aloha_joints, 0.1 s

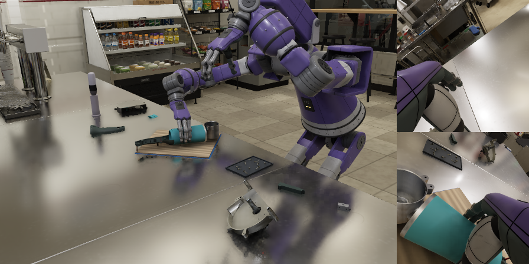R joints 85 57 -48 96 94 -73 -44, 524 -224 46, 0 -2 -100, 31 95 -2, 96, tips 15 -11 123, 21 104 125, 4 104 126, -13 105 122. L joints 127 20 -47 91 55 -115 51, 575 74 348, 0 0 -100, -100 0 0, 96, tips 15 12 123, 21 -106 124, 4 -106 125, -13 -107 122. Torso joints 304. Base. Camera 1281 970 572, -53 -77 -34, -82 58 -2
[2.216, 0.356, -0.829, 1.595, 0.961, -2.012, 0.884, 1.00, 0.015, 0.012, 0.123, 0.021, -0.106, 0.124, 0.004, -0.106, 0.125, -0.013, -0.107, 0.122, 1.489, 0.995, -0.843, 1.681, 1.649, -1.267, -0.767, 1.00, 0.015, -0.011, 0.123, 0.021, 0.104, 0.125, 0.004, 0.104, 0.126, -0.013, 0.105, 0.122, 0.304, 0.000, 0.000, 0.000]

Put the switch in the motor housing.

[2.216, 0.356, -0.829, 1.595, 0.961, -2.012, 0.884, 1.00, 0.015, 0.012, 0.123, 0.021, -0.106, 0.124, 0.004, -0.106, 0.125, -0.013, -0.107, 0.122, 1.564, 0.999, -0.813, 1.702, 1.678, -1.351, -0.710, 1.00, 0.015, -0.011, 0.123, 0.021, 0.104, 0.125, 0.004, 0.104, 0.125, -0.013, 0.105, 0.122, 0.304, 0.000, 0.000, 0.000]
